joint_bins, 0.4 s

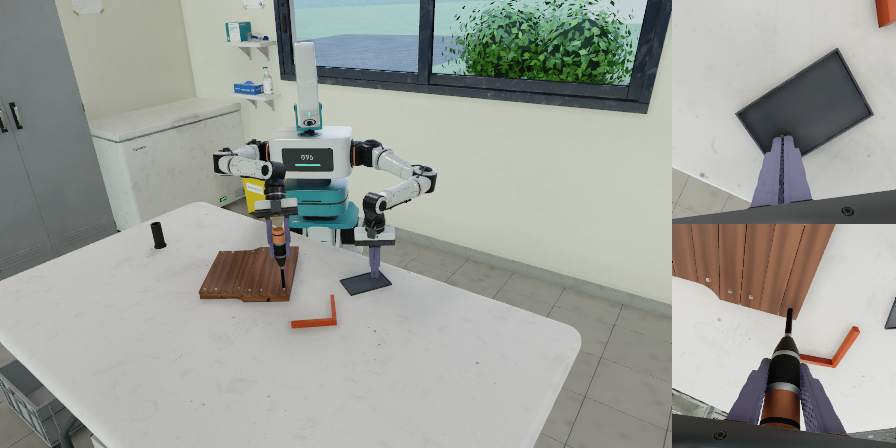R joints 101 6 -90 59 -102 71 -138, 683 11 165, 53 14 -83, -25 97 0, 36. L joints 83 45 -80 81 -96 94 42, 534 287 15, -1 -1 -100, 10 -99 1, 2. Torso joints 217. Base. Camera 1914 384 875, -89 -14 -44, -14 99 -4

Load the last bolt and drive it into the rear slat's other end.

128 128 128 127 128 128 128 0 134 129 130 130 131 135 129 0 128 128 128 128
